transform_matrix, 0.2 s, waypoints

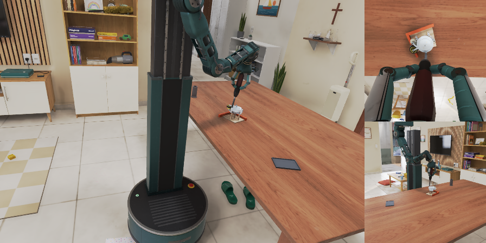R -78 427 224, -2 -14 -99, 86 -50 5, 25, tips 0 -23 149, 17 10 148, -18 10 148. Base. Camera 1091 -374 627, -84 33 -44, 33 94 8
matrix: 0.507 0.862 -0.018 -0.078 0.852 -0.505 -0.136 0.427 -0.126 0.054 -0.991 0.224; gripper: 0.025; thumb: 0.000 -0.023 0.149; index: 0.017 0.010 0.148; middle: -0.018 0.010 0.148
base: 0.000 0.000 0.000

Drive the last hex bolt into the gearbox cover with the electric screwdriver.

matrix: 0.509 0.861 -0.010 -0.079 0.827 -0.492 -0.271 0.446 -0.238 0.129 -0.963 0.220; gripper: 0.010; thumb: 0.000 0.004 0.135; index: -0.014 -0.008 0.126; middle: 0.012 -0.007 0.126
